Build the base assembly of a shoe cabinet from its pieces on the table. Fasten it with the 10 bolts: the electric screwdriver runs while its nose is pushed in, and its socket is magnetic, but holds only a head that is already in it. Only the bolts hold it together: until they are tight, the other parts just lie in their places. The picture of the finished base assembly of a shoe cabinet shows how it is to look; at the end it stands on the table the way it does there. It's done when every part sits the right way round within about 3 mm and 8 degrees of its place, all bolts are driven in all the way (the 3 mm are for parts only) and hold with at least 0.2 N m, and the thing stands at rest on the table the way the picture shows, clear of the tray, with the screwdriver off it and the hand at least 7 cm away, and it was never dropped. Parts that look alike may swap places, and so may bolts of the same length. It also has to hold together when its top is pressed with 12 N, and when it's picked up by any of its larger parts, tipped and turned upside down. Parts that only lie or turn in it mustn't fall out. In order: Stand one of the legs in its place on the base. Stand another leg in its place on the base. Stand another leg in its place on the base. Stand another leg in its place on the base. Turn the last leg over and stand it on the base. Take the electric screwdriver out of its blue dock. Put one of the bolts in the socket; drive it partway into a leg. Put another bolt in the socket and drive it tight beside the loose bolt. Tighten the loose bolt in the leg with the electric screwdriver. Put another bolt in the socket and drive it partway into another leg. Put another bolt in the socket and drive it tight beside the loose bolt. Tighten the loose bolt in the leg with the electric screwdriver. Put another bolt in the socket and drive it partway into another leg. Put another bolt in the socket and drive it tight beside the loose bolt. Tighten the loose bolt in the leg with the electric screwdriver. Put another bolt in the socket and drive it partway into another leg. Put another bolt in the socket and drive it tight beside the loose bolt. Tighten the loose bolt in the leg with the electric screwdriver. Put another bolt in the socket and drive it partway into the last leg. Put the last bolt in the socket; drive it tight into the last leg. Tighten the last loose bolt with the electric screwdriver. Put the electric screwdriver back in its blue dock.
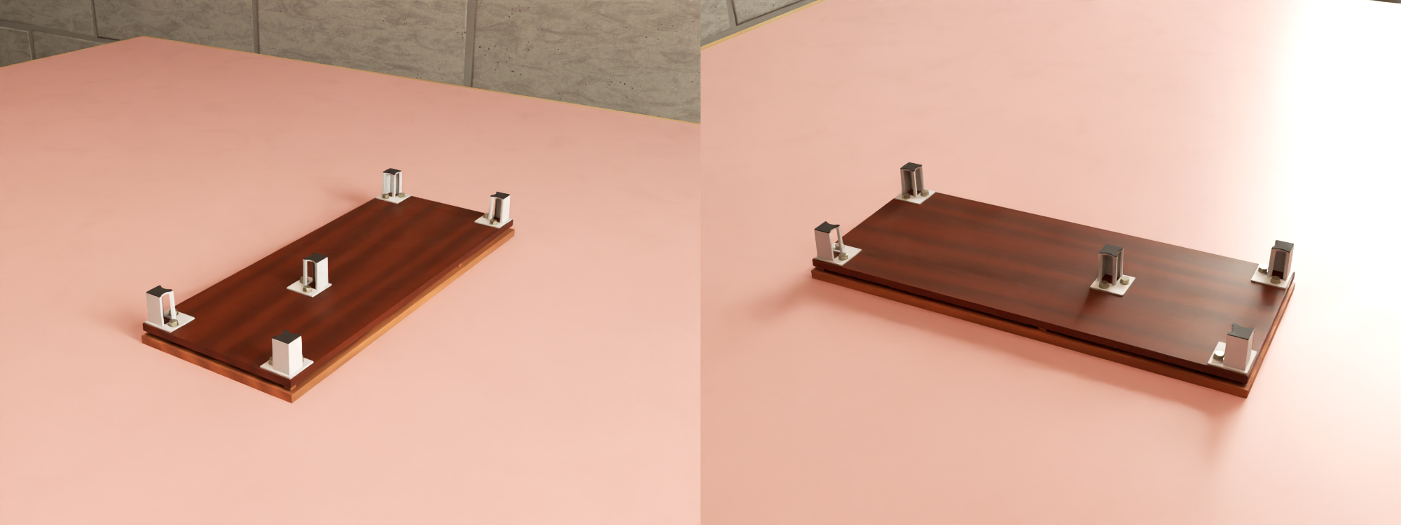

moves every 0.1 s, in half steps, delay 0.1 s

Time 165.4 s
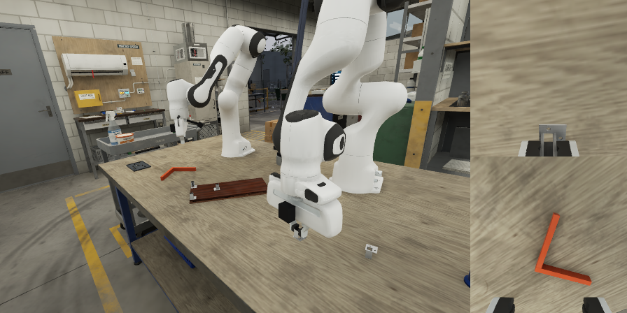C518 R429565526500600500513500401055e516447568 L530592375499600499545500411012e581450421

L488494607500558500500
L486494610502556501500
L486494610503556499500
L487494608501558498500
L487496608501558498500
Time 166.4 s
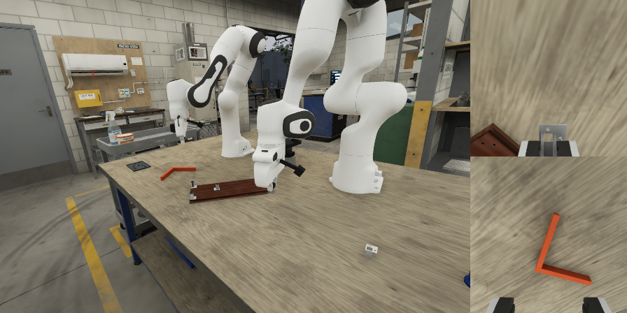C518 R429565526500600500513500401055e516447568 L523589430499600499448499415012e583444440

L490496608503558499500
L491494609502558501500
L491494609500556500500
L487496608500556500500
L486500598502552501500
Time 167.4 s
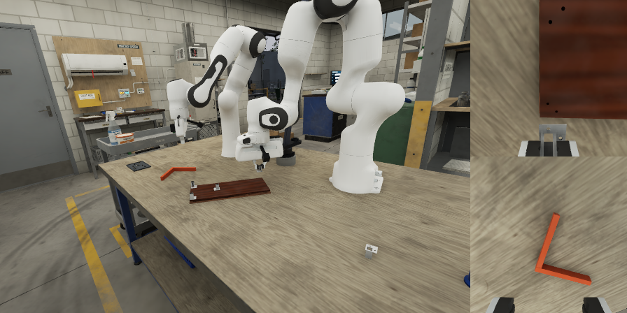C518 R429565526500600500513500401055e516447568 L519589477500600499401500485012e577445450

L499512502
hold
hold
hold
hold
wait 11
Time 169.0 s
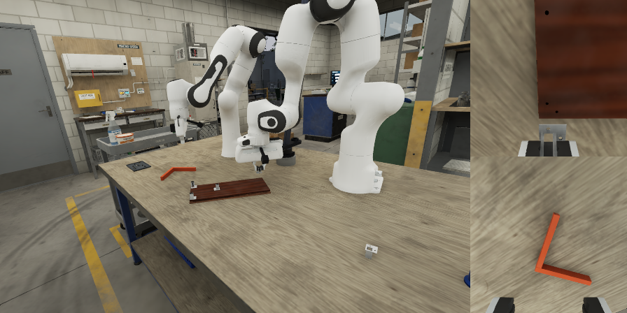C518 R429565526500600500513500401055e516447568 L518591478500600500401500486012e573446449

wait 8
L500502500
L498512499
L499524497502500501500
L503532492503500499500
L505532492
L504524493
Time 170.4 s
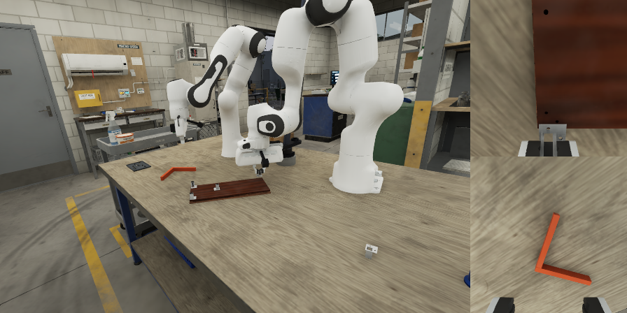C518 R429565526500600500513500401055e516447568 L519596476500600501401500486012e567450447

L502512497
hold
hold
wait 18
L500502500500500500515
L500502500500500500514
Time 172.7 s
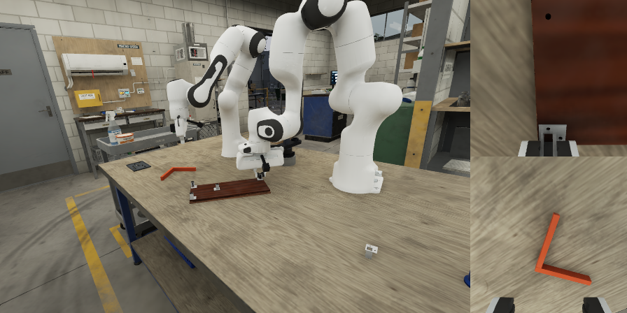C518 R429565526500600500513500401055e516447568 L519598476499600502401500486012e565451447

hold
hold
hold
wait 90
L500492500
L501484498500500500503
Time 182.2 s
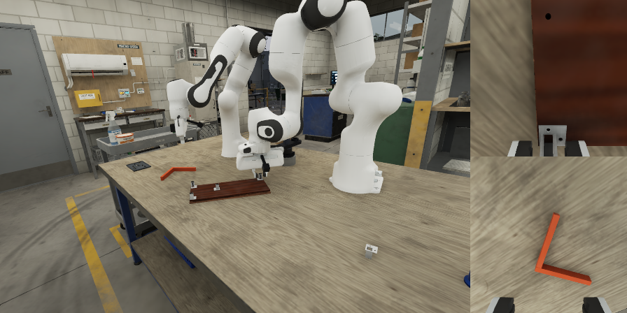C518 R429565526500600500513500401055e516447568 L519598476500600502401500486026e565451447

L500470496
L498458492500498500505
L494450477500494500500
L491448456498492499505
L487456432497488498500
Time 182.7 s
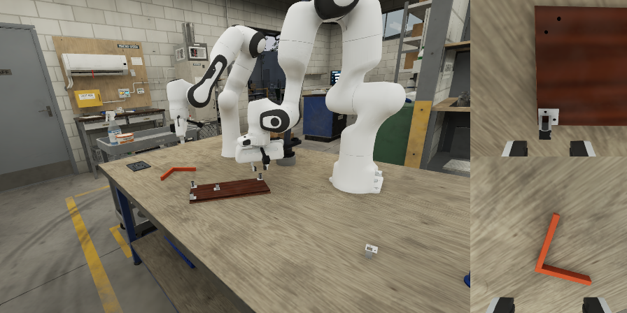C518 R429565526500600500513500401055e516447568 L518588472499600501401499484039e576446448

L483468415496484500500
L485476402496480500500
L488478394494480498500
L495482390494480498500
L504484388494480498500
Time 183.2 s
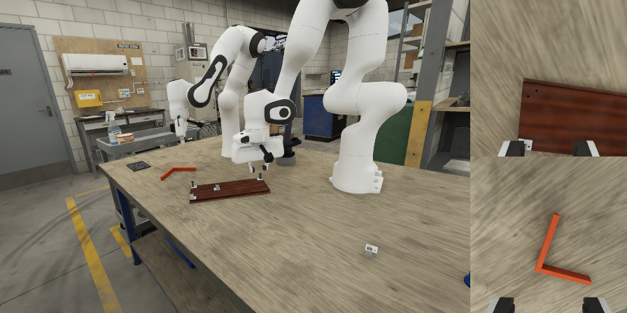C518 R429565526500600500513500401055e516447568 L515580445501600497405500468039e587442452

L512488389496482500500
L519490390496482500500
L523492391495482497500
L526492390495484497500
L535496394495484497500
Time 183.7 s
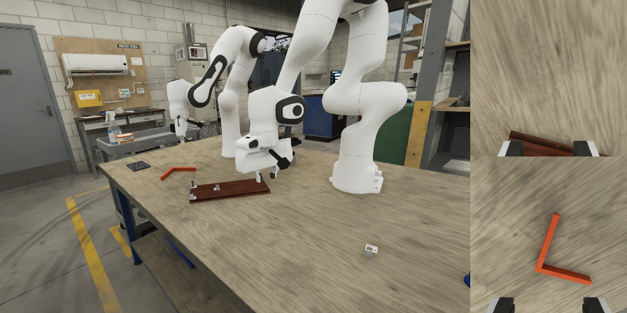C518 R429565526500600500513500401055e516447568 L519578420503600495411500454039e589441449

L544498400494482498500
L555500407494482498500
L567500412497482498500
L575502417497482498500
L579504418495482497500
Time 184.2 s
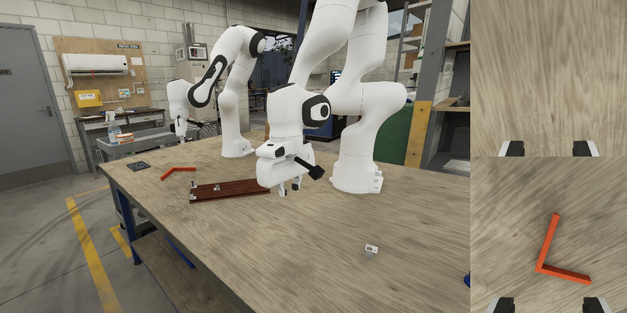C518 R429565526500600500513500401055e516447568 L534578394506600492419500441039e592441443

L580506421495482497500
L580506421495480497500
L581508423495480497500
L582510425496480495500
L575518432494480494500
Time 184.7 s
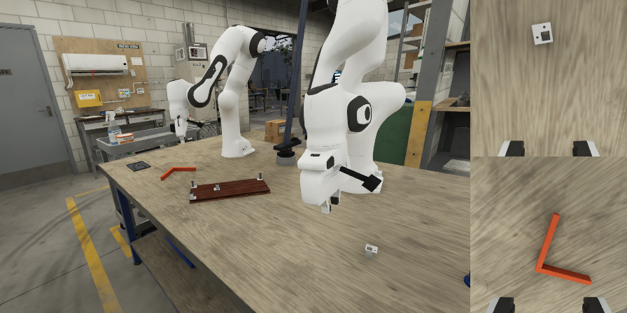C518 R429565526500600500513500401055e516447568 L557580372510599490432500427039e596442435

L564524439491482492500
L550528456492486490500
L534526470492490490500
L517522485494494491500
L506518494494498494500
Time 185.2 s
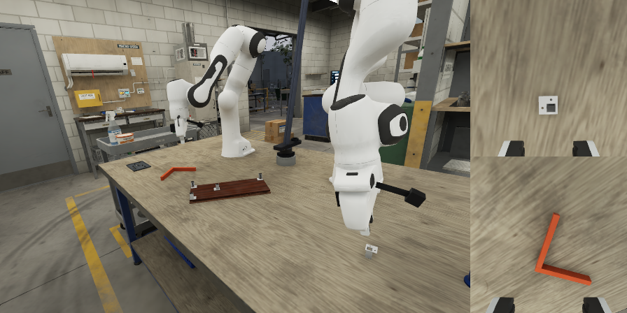C518 R429565526500600500513500401055e516447568 L569586362519597486441500419039e597445423

L501510498
hold
hold
hold
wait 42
L500502500498500496500
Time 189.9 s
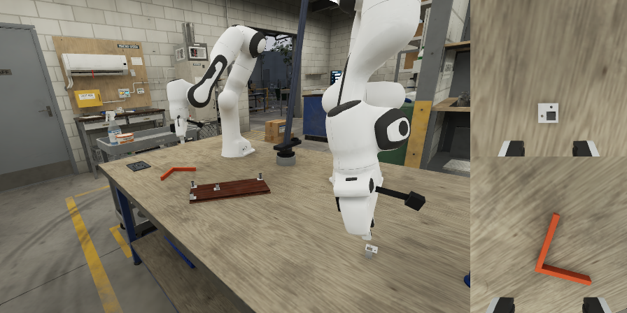C518 R429565526500600500513500401055e516447568 L569588361520597484441499419039e597446422

L502504501494500491500
L502510501488500482500
L506516499481500471500
L504524498475500462500e467518474
L504526498467500455500
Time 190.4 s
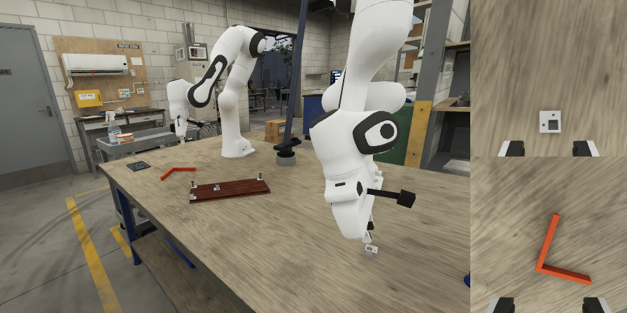C518 R429565526500600500513500401055e516447568 L570591361539588473441501419039e592448418

L502528497466500454500
L501528498468502460500
L501528498476502470500
L500524500486502481500
L500518500493500488500
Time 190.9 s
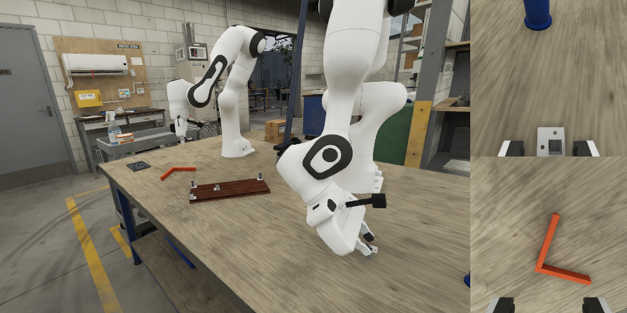C518 R429565526500600500513500401055e516447568 L570599361562564455441500419039e579457410

L500512500
hold
L500502500
hold
hold
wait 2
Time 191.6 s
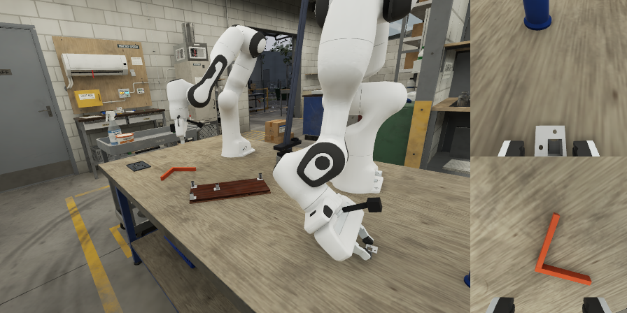C518 R429565526500600500513500401055e516447568 L570600361563562454441500419039e577459409

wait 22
L500500500500500500496
hold
hold
L500500500500500500496
hold
L500500500500500500496
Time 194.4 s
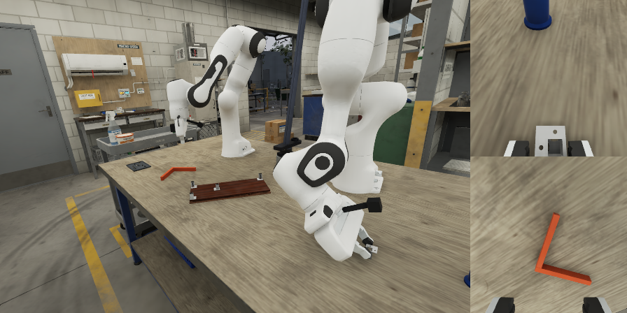C518 R429565526500600500513500401055e516447568 L570600361563562454441500419031e577459409

hold
L500500500500500500496
hold
L500500500500500500496
hold
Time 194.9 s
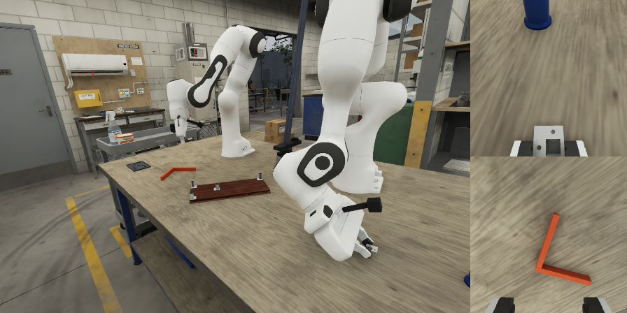C518 R429565526500600500513500401055e516447568 L570600361563562454441500419023e577459409

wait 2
L500494500
L499488502504500505500
L499482502511500517500
L499482502519500526500
L499488502530500538500
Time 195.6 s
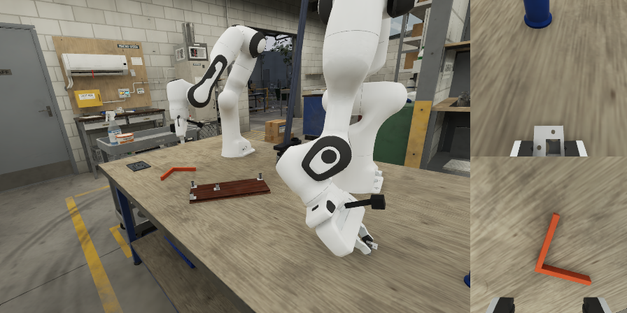C518 R429565526500600500513500401055e516447568 L570597361557571459441500419023e583455412

L498496503538500548500
L496498502541498555500
L493500503540498557500
L496504500537498553500e561500480
L497506501533500548500e571508472
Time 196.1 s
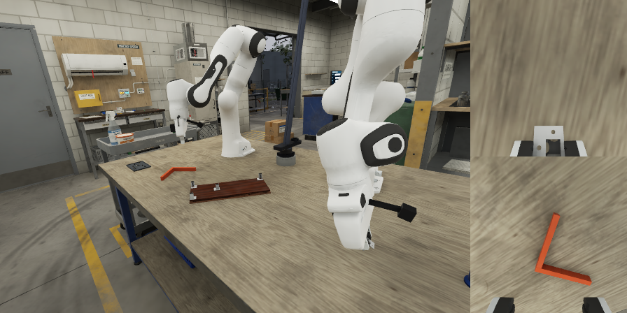C518 R429565526500600500513500401055e516447568 L569596362518598488441501419023e597451412

L497508501530498546500
L497508501530498546500
L497510501529498543500
L497510501524498537500e596534469
L497512501517498525500
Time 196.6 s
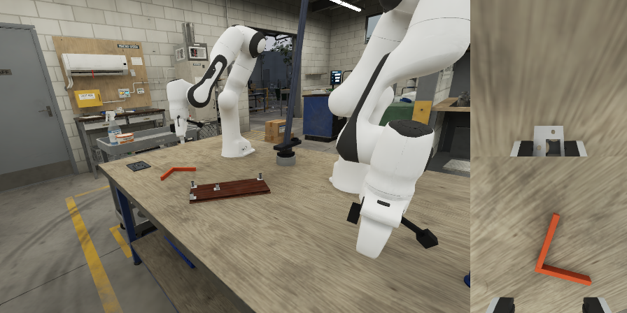C518 R429565526500600500513500401055e516447568 L568599362481597513441500419023e620457404

L499512502510500514500
L500512500
L500510500499500502500
L499508502
hold
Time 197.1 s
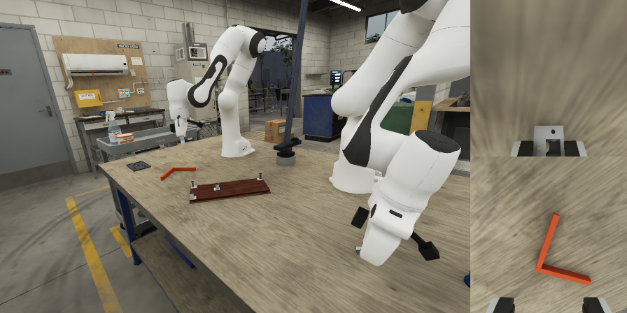C518 R429565526500600500513500401055e516447568 L568601362475595517441499419023e625460401

hold
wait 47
L500502500500500500517
hold
hold
hold
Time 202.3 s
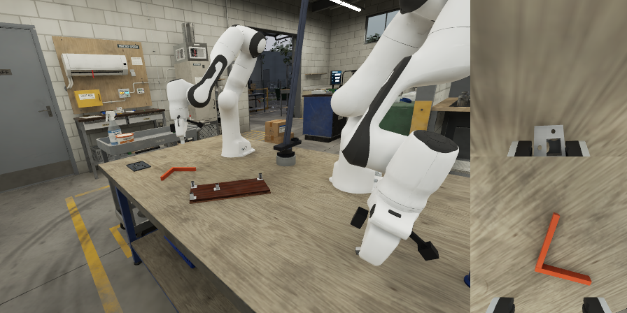C518 R429565526500600500513500401055e516447568 L568602363475595517441499419040e625461401

hold
L500500500498500496500
L500500500494500491500
L499500502488500482500
L499498502483500475500
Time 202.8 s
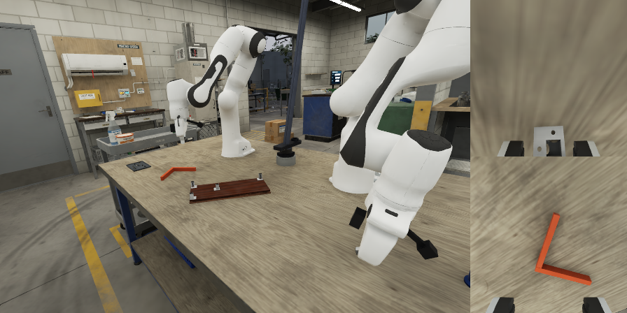C518 R429565526500600500513500401055e516447568 L568602363482597513441499419040e619458401

L494496501476500468500
L494494501472500463500e389478531
L493492500471500460500
L498494499471500457500
R500500500 L496498502467502455500
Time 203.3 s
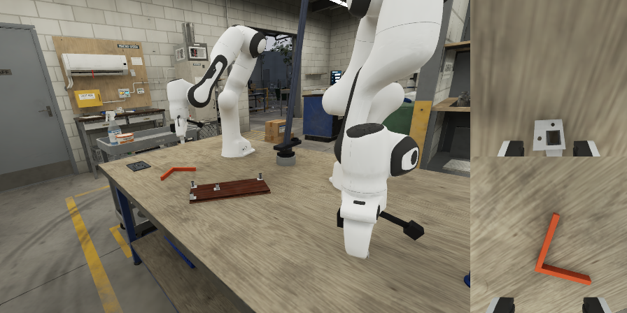C518 R429565526500600500513500401055e516447568 L567601363510599493442500419040e597454407

L497498501465502451500e438502526
L496498500465502451500
L494500498466500454500
L494502501470500459500
L496502502477500466500
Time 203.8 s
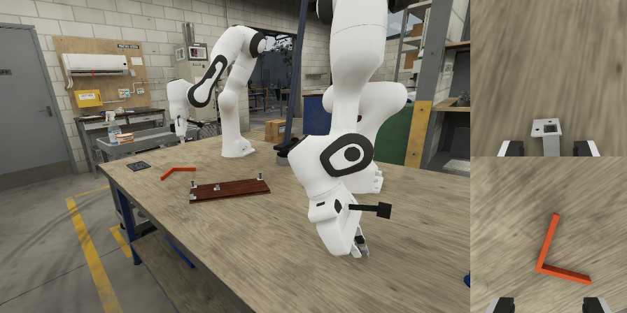C518 R429565525500600500513500401055e517447568 L566601363550579463442499419040e578456414

L496502502483500475500
L498504503491500485500
L501506503497502491500
hold
L499502502
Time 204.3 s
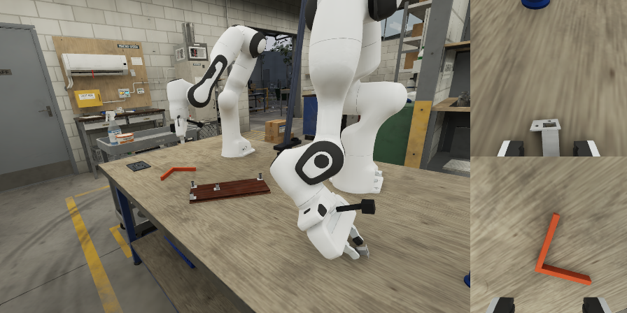C518 R429565526500600500513500401055e516447568 L566602363559568457441500419040e572459413

hold
hold
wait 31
L500500500500500500496
hold
hold
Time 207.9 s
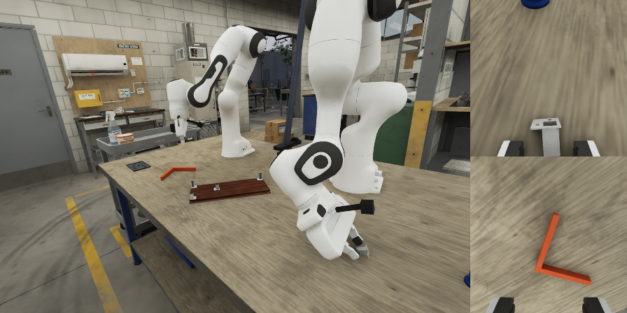C518 R429565526500600500513500401055e516447568 L565602363559568457441500419036e572459413

L500500500500500500496
hold
L500500500500500500496
hold
L500500500500500500496
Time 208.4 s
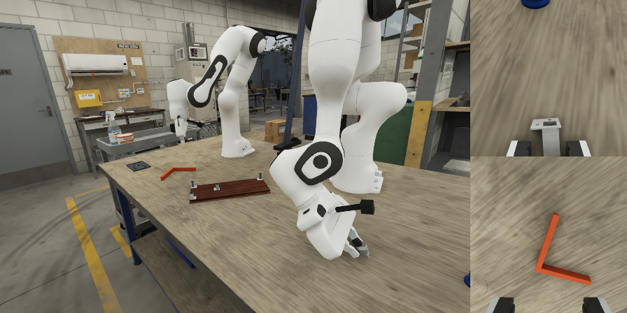C518 R429565526500600500513500401055e516447568 L565602363559568457441500419028e572459413

hold
L500500500500500500496
hold
L500500500500500500496
hold
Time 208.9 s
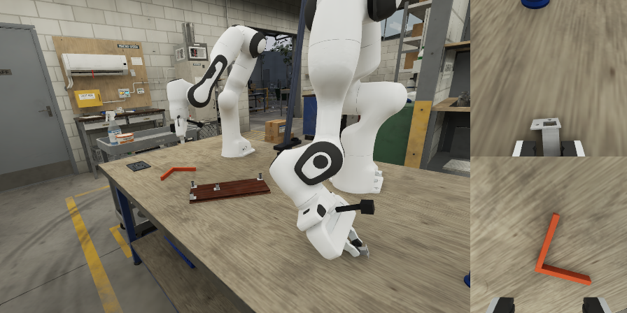C518 R429565526500600500513500401055e516447568 L565602363559568457441500419016e572459413

L500500500500500500496
hold
L500500500500500500497
hold
hold
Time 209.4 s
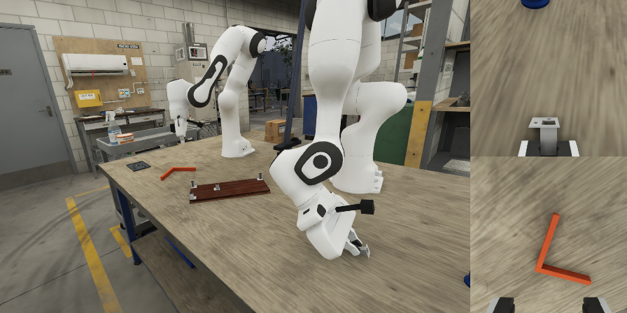C518 R429565526500600500513500401055e516447568 L565602363559568457441500419012e572459413

L500498500
L500494500501500503500
L500490500505502508500
L498486499512506518500
L497484501521512526500
L499486502531516537500
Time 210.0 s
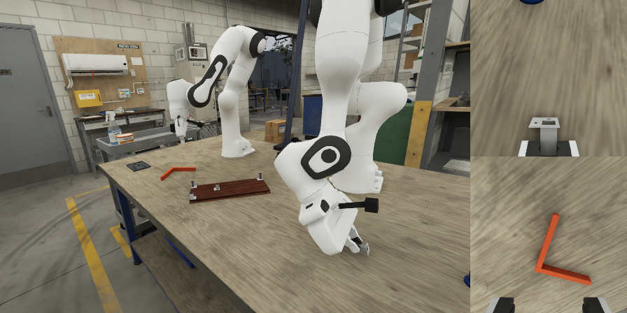C518 R429565525500600500513500401055e516447568 L565600364552575459438500421012e575456415

L498492503539518542500
L498494503541518543500
L497496505540516541500e562494478
L497496501537514536500e570498474
L497498501534512532500
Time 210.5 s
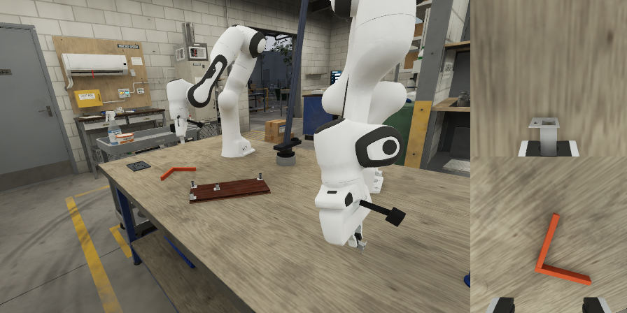C518 R429565526500600500513500401055e516447568 L564597365514598486426501433012e594451412

L499498502533512531500e576506475
L501500503535512530500
L499498502538512529500
L495498504541512532500
L497496505547512535500
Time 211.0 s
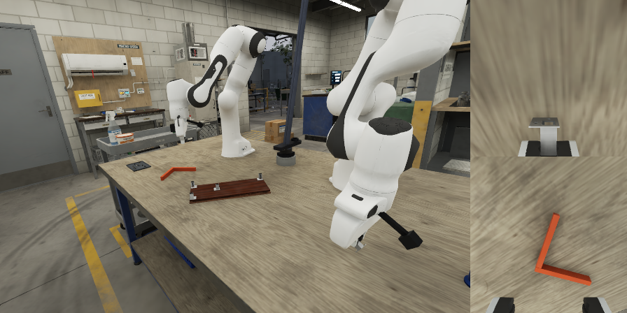C518 R429565526500600500513500401055e516447568 L564597365491599515419501442012e610453407

L497496505548514533500
L498498503544512528500
L498504503533510519500
L499510502521504511500
L500512500511502505500
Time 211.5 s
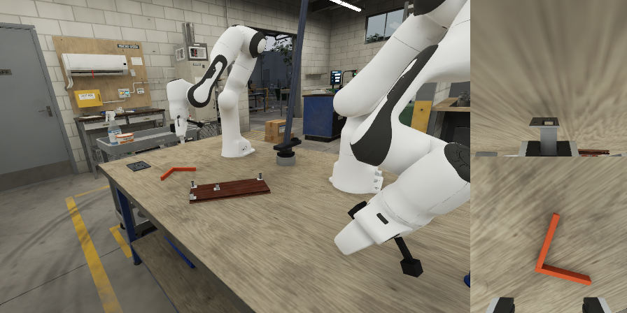C518 R429565525500600500513500401055e516447568 L563597366472582550413500451012e633467397

L503510499
L501506498
L502508497
L503508495
L504508498
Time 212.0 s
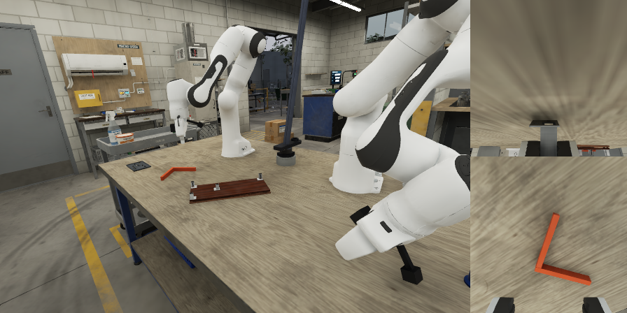C518 R429565525500600500513500401055e516447568 L564599365472581551413500451012e634469396

L504506498
L503506495
L503506495
L503506495
hold
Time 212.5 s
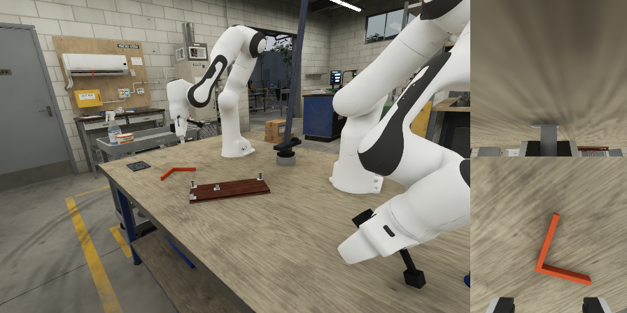C518 R429565526500600500513500401055e516447568 L564600364472581552413500451013e634470395

L504504498
hold
hold
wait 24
L501502498500500500518
hold
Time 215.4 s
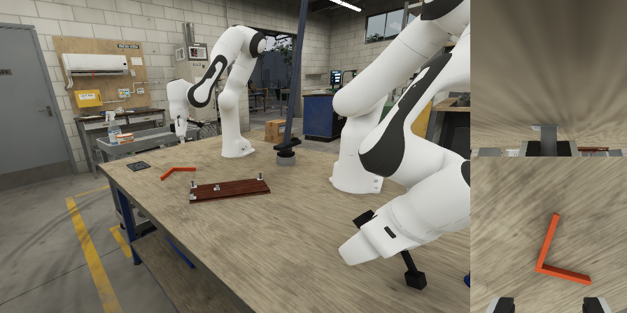C518 R429565526500600500513500401055e516447568 L564600364472581551413500451012e634471394

hold
hold
L500500500498500499500
L500500500492500497500
L500500500487500494500
